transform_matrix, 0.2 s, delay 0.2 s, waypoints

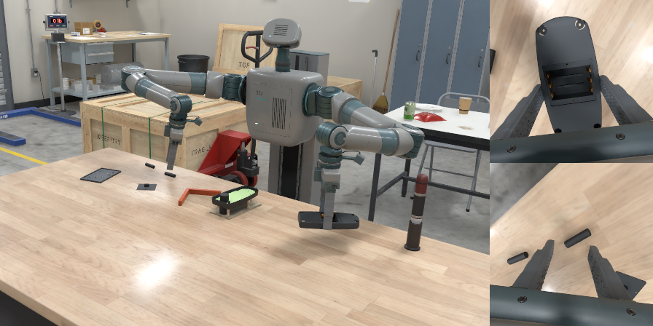R 437 -278 58, 0 -24 -97, 69 71 -17, 56. L 595 507 92, 1 1 -100, 83 56 1, 89. Camera 1917 1129 730, -78 -54 -31, -58 81 3
right matrix: -0.728 0.685 0.000 0.437 0.666 0.708 -0.237 -0.278 -0.163 -0.173 -0.971 0.058; gripper: 0.056
left matrix: -0.563 0.826 0.007 0.595 0.826 0.563 0.014 0.507 0.008 0.013 -1.000 0.092; gripper: 0.089

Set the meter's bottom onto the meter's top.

right matrix: -0.979 0.205 -0.001 0.437 0.204 0.977 -0.067 -0.277 -0.013 -0.066 -0.998 0.066; gripper: 0.065
left matrix: -0.850 0.527 -0.001 0.584 0.527 0.850 0.002 0.397 0.002 0.002 -1.000 0.105; gripper: 0.080
